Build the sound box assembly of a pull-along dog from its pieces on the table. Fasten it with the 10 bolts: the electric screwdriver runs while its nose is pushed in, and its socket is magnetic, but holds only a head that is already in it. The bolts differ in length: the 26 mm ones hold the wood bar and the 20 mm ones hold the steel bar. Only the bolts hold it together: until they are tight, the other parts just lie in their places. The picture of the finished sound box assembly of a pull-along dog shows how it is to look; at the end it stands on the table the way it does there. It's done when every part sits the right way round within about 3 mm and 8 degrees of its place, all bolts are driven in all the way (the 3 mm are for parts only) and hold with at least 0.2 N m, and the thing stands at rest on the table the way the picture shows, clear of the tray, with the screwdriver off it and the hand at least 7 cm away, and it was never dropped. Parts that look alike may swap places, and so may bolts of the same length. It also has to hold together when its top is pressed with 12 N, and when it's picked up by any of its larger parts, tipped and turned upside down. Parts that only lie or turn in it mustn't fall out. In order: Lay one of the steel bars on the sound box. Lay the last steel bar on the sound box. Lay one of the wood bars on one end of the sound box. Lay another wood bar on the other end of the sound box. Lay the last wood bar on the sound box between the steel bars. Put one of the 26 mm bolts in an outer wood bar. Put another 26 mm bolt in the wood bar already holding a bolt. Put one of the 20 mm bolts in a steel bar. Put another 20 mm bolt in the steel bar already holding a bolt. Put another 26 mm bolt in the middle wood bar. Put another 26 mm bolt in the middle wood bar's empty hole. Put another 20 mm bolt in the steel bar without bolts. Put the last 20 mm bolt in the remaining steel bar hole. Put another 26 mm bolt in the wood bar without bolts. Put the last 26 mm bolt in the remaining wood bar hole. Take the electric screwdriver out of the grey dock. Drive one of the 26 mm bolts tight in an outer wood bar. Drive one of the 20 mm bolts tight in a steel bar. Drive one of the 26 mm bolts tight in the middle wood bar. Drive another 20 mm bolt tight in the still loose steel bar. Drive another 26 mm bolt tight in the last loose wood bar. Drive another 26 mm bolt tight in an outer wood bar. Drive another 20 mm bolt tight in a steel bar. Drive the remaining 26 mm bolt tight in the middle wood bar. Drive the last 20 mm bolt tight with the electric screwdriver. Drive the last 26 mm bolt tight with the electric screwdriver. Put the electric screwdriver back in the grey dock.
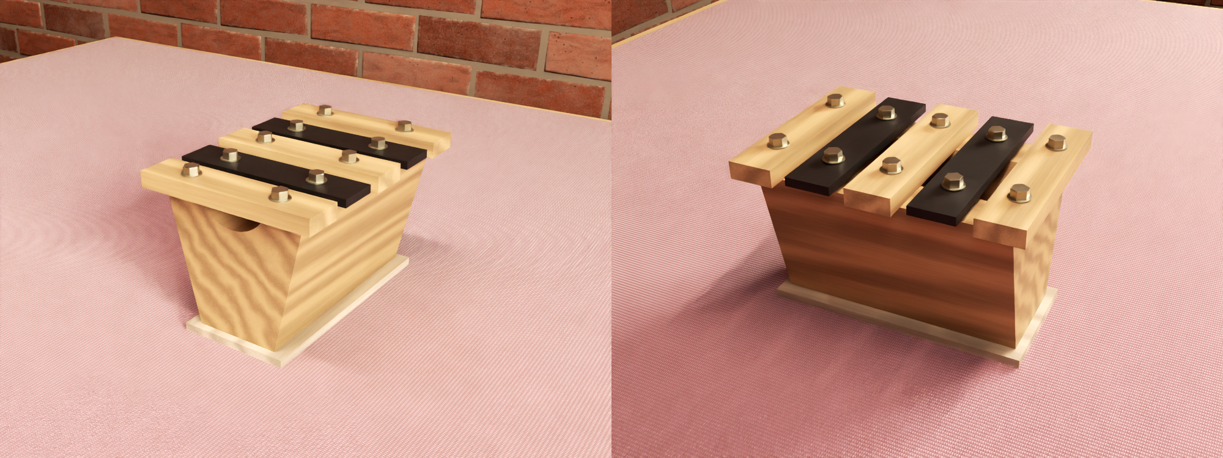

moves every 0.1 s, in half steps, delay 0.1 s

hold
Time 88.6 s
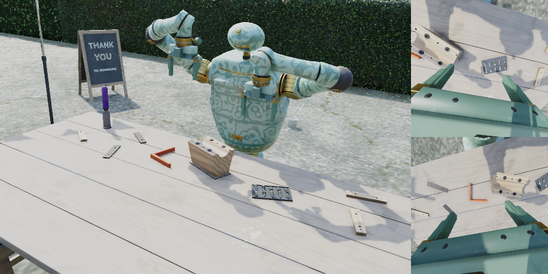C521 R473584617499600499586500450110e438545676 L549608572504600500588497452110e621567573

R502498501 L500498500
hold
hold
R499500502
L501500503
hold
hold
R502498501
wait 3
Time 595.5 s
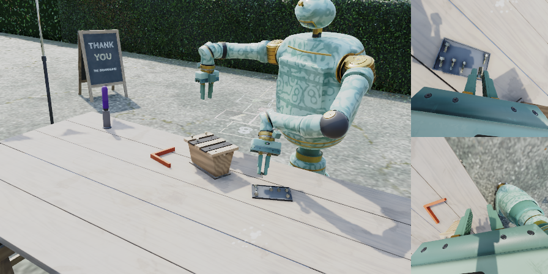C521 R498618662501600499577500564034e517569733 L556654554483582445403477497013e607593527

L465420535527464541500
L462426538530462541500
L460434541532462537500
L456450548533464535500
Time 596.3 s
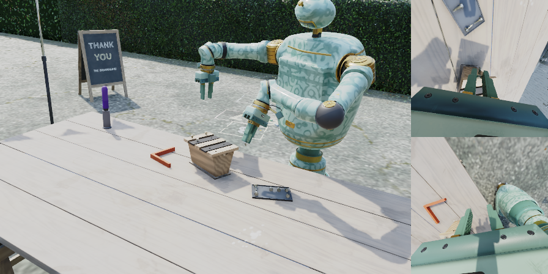C521 R498618662501600499577500564034e517569733 L537632574460586468444450434013e600589531

L434498568538466529500
L434496568541466529500
L437498568542466527500
L439500569543468525500
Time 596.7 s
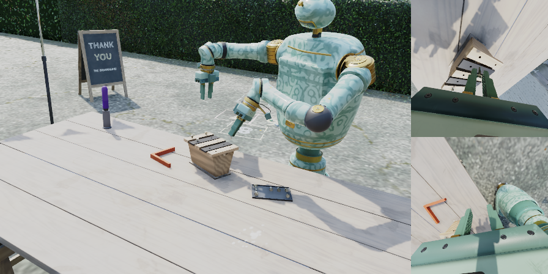C521 R498618662501600499577500564034e517569733 L523631588450584481474464411013e594596540

L439502569542468523500
L447508562537474520500
L459516550530480515500
L473520530521486512500
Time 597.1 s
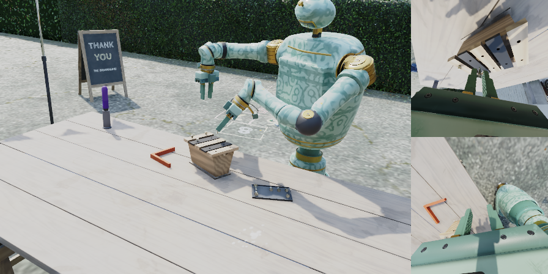C521 R498618662501600499577500564034e517569733 L512632600442581492496487401013e591601547

L485522514512492507500
L494522506507496504500
L499516502
hold
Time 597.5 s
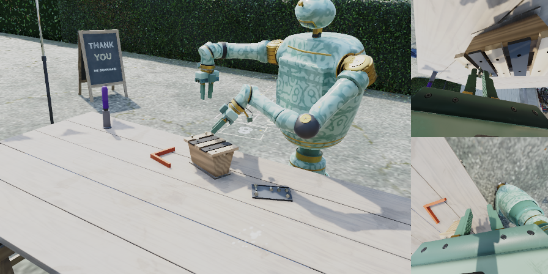C521 R498618662501600499577500564034e517569733 L507636604437578496504498400013e592606551

L501504498
hold
hold
hold
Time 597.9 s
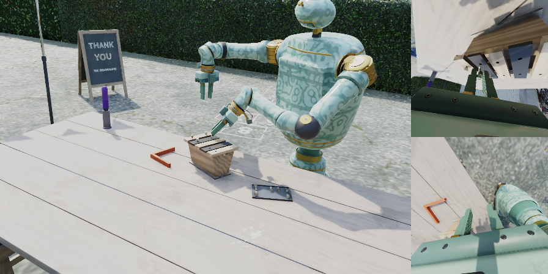C521 R498618662501600499577500564034e517569733 L507637604437578496504498400013e593607551

hold
hold
hold
hold
L502498501
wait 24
L500502500498500499500
L500506500497500498500
L502508501495500497500
L501506503
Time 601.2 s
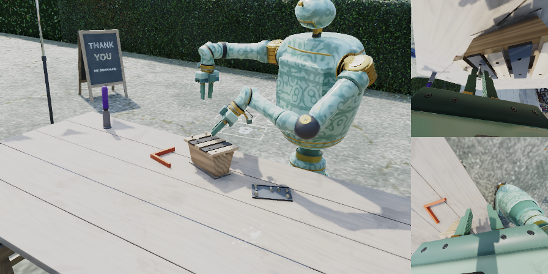C521 R498618662501600499577500564034e517569733 L507638604438578495504497400013e592606552

L501506503497500498500
L500506500
hold
L501504498
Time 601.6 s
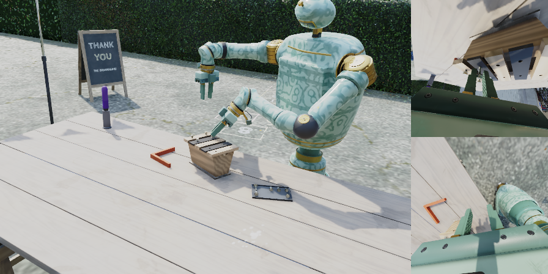C521 R498618662501600499577500564034e517569733 L507639604439579493504494400013e591607553

hold
L500504500
hold
L502504501
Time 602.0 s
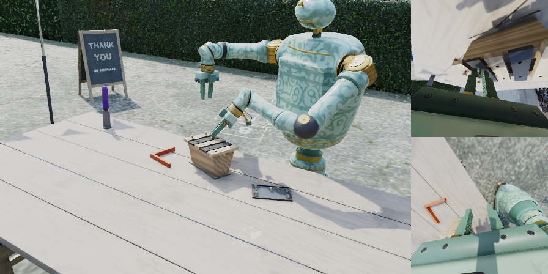C521 R498618662501600499577500564034e517569733 L507640604439579493504494400013e592607553

L502504501
hold
hold
hold
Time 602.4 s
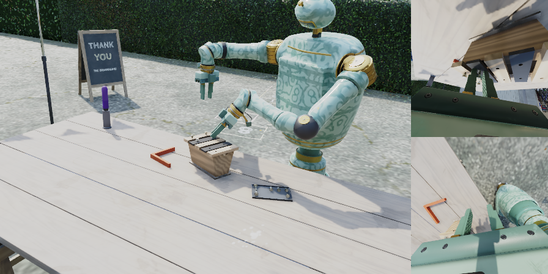C521 R498618662501600499577500564034e517569733 L507641604439579493504494400013e592607553

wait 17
L502498501500500500515
L502498501500500500506
hold
L500500500
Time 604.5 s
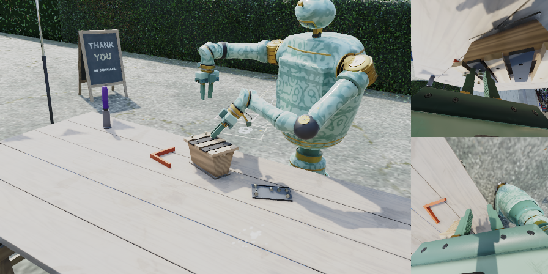C521 R498618662501600499577500564034e517569733 L507641605439579493504494400019e592607553

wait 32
L500498500502498501500
L498498499503498502500
L496500500503496502500
L494502499503496502500
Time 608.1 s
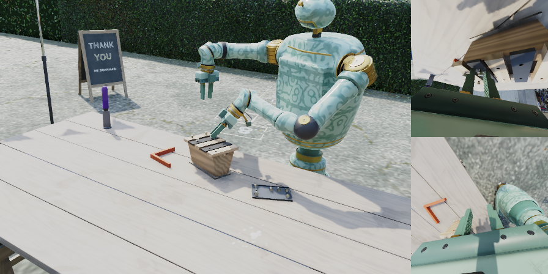C521 R498618662501600499577500564034e517569733 L507641604439579494505496400019e592608553

L494500499503496502500
L495498497503496502500
hold
hold
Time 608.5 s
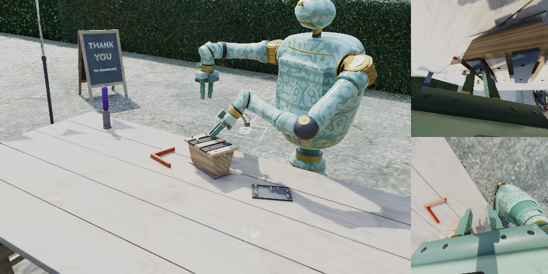C521 R498618662501600499577500564034e517569733 L506641604438578494508498400019e592608554

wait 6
L501500498500500500480
hold
hold
hold
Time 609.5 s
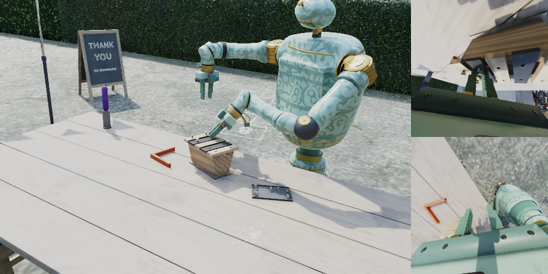C521 R498618662501600499577500564034e517569733 L506641604438578494508498400013e592608553

hold
hold
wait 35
L500498500499500502500
L500498500496500502500
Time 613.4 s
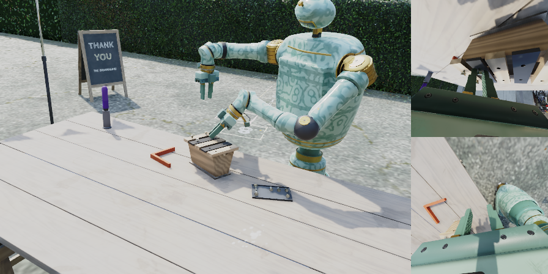C521 R498618662501600499577500564034e517569733 L505641604437578493508498400013e592608553

L502498501494500503500
L501498503492500502500
L501498505489500503500
L501498505489500503500
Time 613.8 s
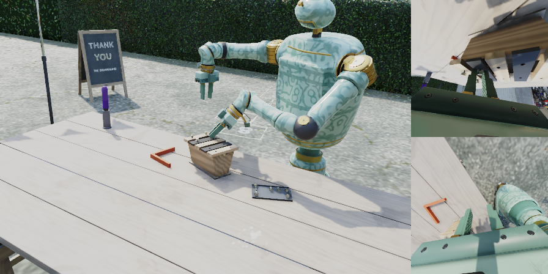C521 R498618662501600499577500564034e517569733 L506641604436576489508492401013e592608555

L502498504489500503500
L502498501492500502500
L502498501494500503500
hold
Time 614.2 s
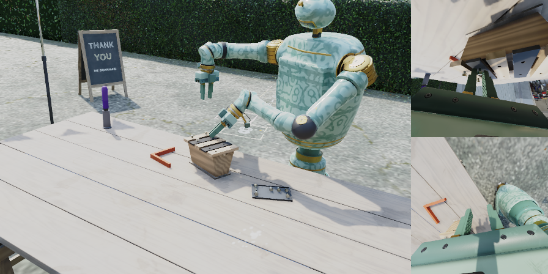C521 R498618662501600499577500564034e517569733 L506641604434574484509486401013e591609556

hold
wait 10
L500498500500500500515
L500498500500500500507
hold
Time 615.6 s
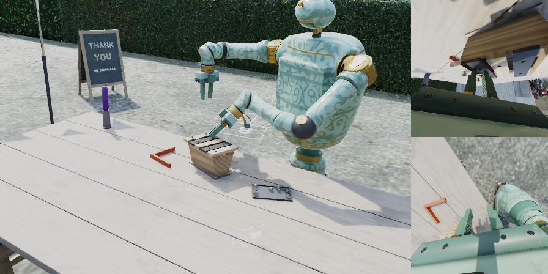C521 R498618662501600499577500564034e517569733 L506640604434573483509485401028e591609556

L502500501
hold
hold
hold
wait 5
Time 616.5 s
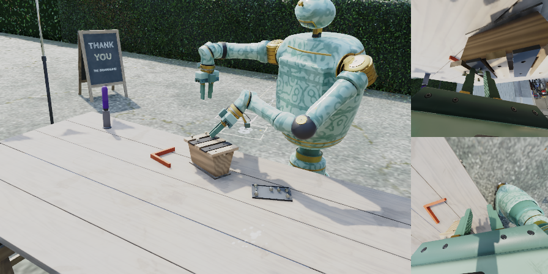C521 R498618662501600499577500564034e517569733 L506641605434574483509485401020e591609557

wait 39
L502496501500500500503
L504490500
L508482498501500498495
L514476492506498497500
L525476482513492494500
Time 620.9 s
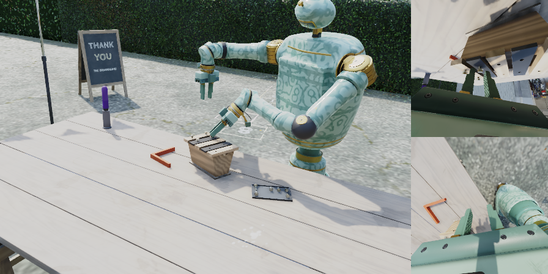C521 R498618662501600499577500564034e517569733 L506639604435574484509486401018e591608556

L540478472522486490500e524502468
L551484460531482486500
L560492445541476482500
L566498435546472476500
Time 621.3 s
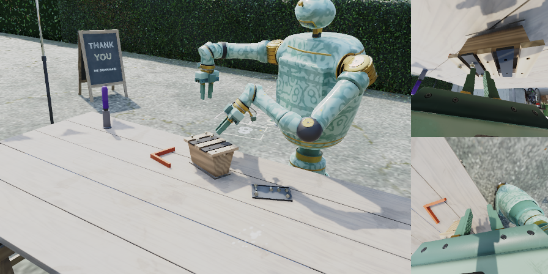C521 R498618662501600499577500564034e517569733 L515634598442581492519504402018e599610547

L570500428548470473500
L573500427548468470500
L573502427546466469500
L572504429544466468500
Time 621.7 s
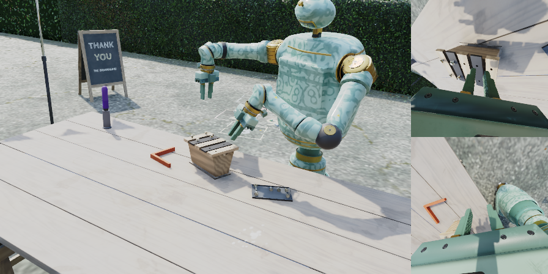C521 R498618662501600499577500564034e517569733 L530634583459590511543530415018e614609534

L571502430544466465500
L571506435541466462500
L570514439539466460500
L568526443538466459500
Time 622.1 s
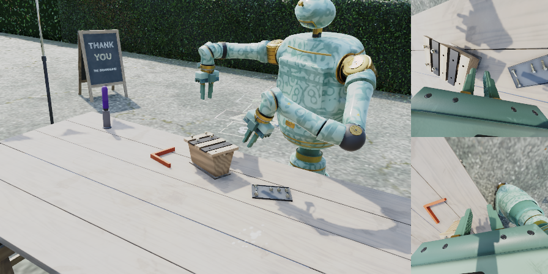C521 R498618662501600499577500564034e517569733 L545635568476592531570538439018e628603524

L565540445535468456500
L560554449532468454500
L552566454530468453500
L545570459526470455500
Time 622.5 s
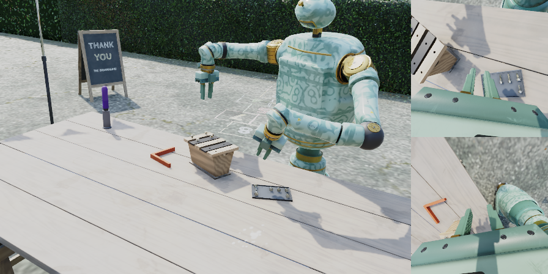C521 R498618662501600499577500564034e517569733 L556643558493588548589527464018e635601521

L537568464523474460500
L530560473517480466500
L520552482512486475500
L513540489507492483500
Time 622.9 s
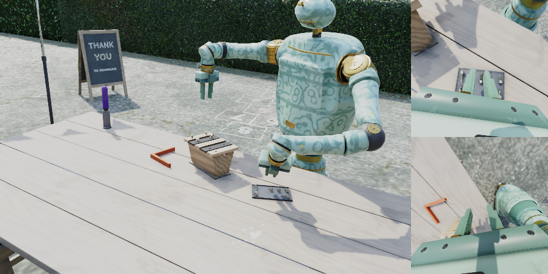C521 R498618662501600499577500564034e517569733 L565658551507578563599504485018e635602522

L507528492502496492500
L503516495
hold
L500502500500500500500
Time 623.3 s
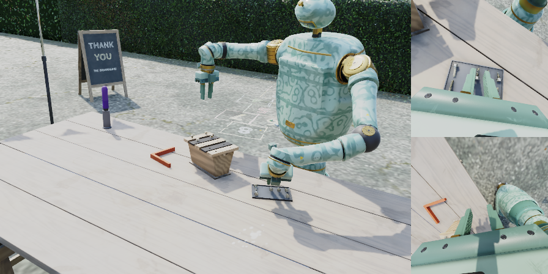C521 R498618662501600499577500564034e517569733 L566664549510575566599496489018e633604524

hold
hold
hold
hold
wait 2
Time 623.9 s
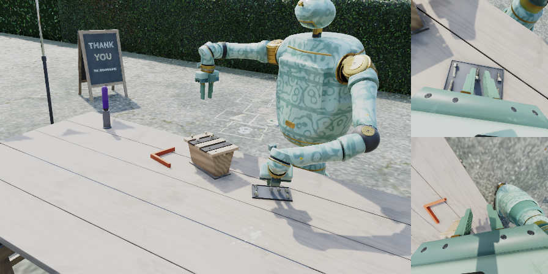C521 R498618662501600499577500564034e517569733 L566665549510575566599496489018e633605524

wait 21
L500502500
L499506497
L499508497500502500500
L499510497
L498512499500502500500
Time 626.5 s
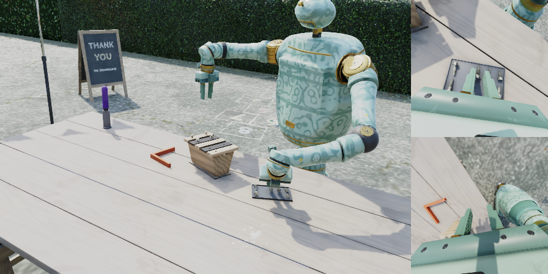C521 R498618662501600499577500564034e517569733 L566666548511574566599496488018e632605525

L498512499500502500500
L499510502
L499510502
L502510501
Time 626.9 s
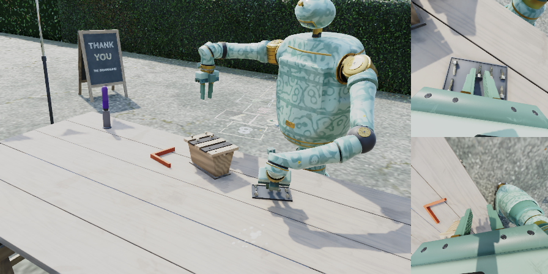C521 R498618662501600499577500564034e517569733 L566669548512574566599496487018e630606526

L502506501
L500504500
hold
hold
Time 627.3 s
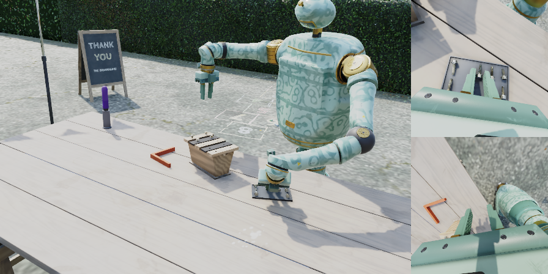C521 R498618662501600499577500564034e517569733 L566670548511574566599496487018e630607526

L500500500499500502482
hold
L500500500500500500500
hold
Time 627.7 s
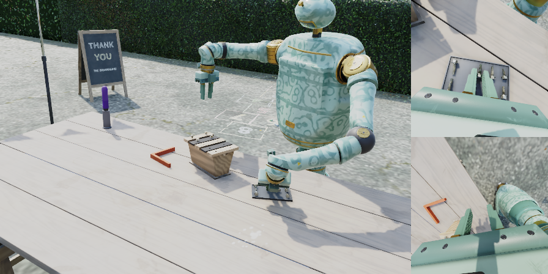C521 R498618662501600499577500564034e517569733 L566670548511575566599497487013e630607526

hold
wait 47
L502498501
L503492499
L503484499
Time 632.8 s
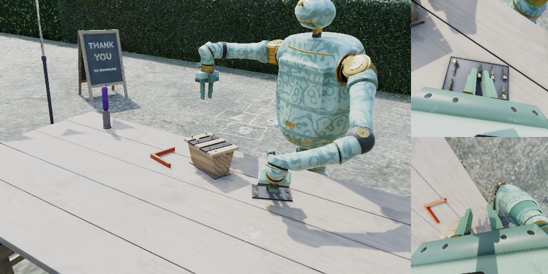C521 R498618662501600499577500564034e517569733 L566670548511575566599497487013e631607526

L499472502496500502500
L494462506493502505500e511490493
L485446510487506511500
L476434514482508515500
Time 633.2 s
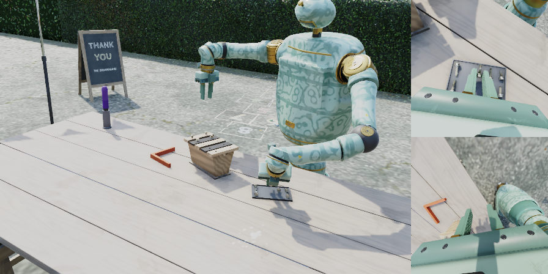C521 R498618662501600499577500564034e517568733 L564662549509579561599500485013e633604524

L465424516474510520500
L458420520470510524500
L457416519467512525500
L457418519465514524500
